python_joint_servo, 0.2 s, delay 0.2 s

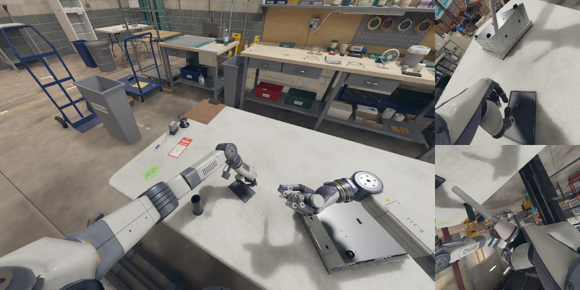R joints 17 54 -27 104 -45 80 -30, 412 -147 1030, 23 95 21, -78 31 -54, 0, tips 16 41 123, 17 49 125, 6 41 75, -10 40 73, -22 38 71. L joints 45 2 -47 53 66 -71 -66, 562 -58 795, -2 0 -100, 7 100 0, 2, tips 18 -34 105, 18 -60 107, 7 -43 70, -10 -40 62, -21 -39 56. Torso joints 751. Base. Camera 132 11 1467, 71 11 -70, 15 -99 0
right.servo_j([0.289, 0.942, -0.472, 1.815, -0.780, 1.400, -0.526])
right.gripper.move(0.000)
right.move_thumb(0.016, 0.041, 0.123)
right.move_index(0.017, 0.049, 0.125)
right.move_middle(0.006, 0.041, 0.075)
right.move_ring(-0.010, 0.040, 0.073)
right.move_little(-0.022, 0.038, 0.071)
left.servo_j([0.785, 0.027, -0.822, 0.934, 1.153, -1.232, -1.145])
left.gripper.move(0.002)
left.move_thumb(0.018, -0.034, 0.105)
left.move_index(0.018, -0.060, 0.107)
left.move_middle(0.007, -0.043, 0.070)
left.move_ring(-0.010, -0.040, 0.062)
left.move_little(-0.021, -0.039, 0.056)
torso.move(0.751)
base.move(0.000, 0.000, 0.000)

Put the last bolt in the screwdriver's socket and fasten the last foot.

right.servo_j([0.225, 0.829, -0.577, 1.900, -1.022, 1.377, -0.800])
right.move_thumb(0.024, 0.073, 0.106)
right.move_index(0.024, 0.018, 0.107)
right.move_middle(0.007, 0.041, 0.071)
right.move_ring(-0.010, 0.040, 0.066)
right.move_little(-0.021, 0.039, 0.060)
left.servo_j([0.788, 0.010, -0.830, 0.901, 1.150, -1.216, -1.185])
left.gripper.move(0.004)
left.move_thumb(0.018, -0.033, 0.106)
left.move_index(0.018, -0.061, 0.107)
left.move_middle(0.007, -0.043, 0.074)
left.move_ring(-0.010, -0.040, 0.066)
left.move_little(-0.021, -0.039, 0.059)
